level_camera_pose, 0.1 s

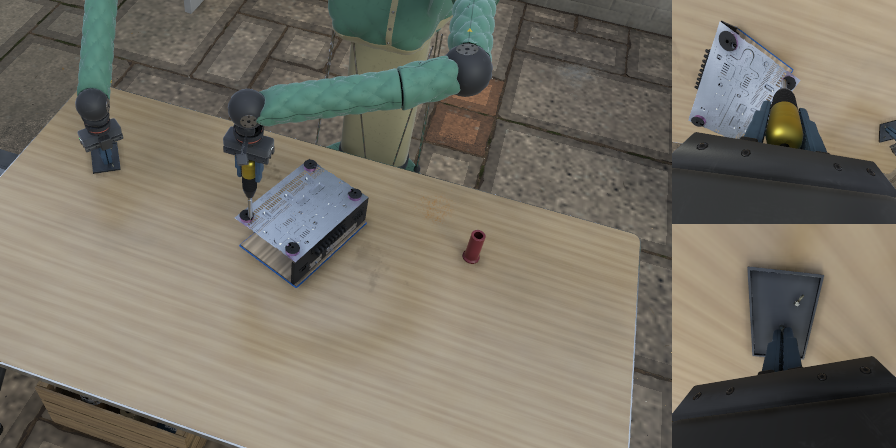R -563 1539 1487, 1 100 0, 82 -1 57, 2. L -119 1275 1206, 0 100 0, -95 0 31, 37. Base. Camera 1554, 6 77 64, 100 -7 0
R359885622501600500582499557002 L470819551500600500405500531037 B500500500

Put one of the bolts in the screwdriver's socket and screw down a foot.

R359885622501600500583499557005 L470819551500600500405500531001
